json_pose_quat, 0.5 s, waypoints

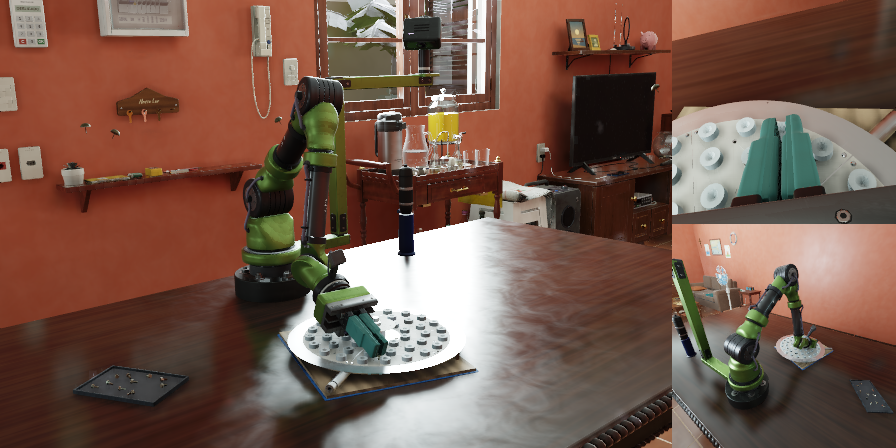R 473 -108 803, 92 -9 -39, -10 -100 2, 6. Camera 1256 -786 1228, -77 60 -21, 62 79 -3
{"arm": {"position": [0.473, -0.108, 0.803], "rotation": [0.033, 0.832, -0.036, 0.553], "gripper": 0.006}}

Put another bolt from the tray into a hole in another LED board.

{"arm": {"position": [0.474, -0.108, 0.800], "gripper": 0.000}}
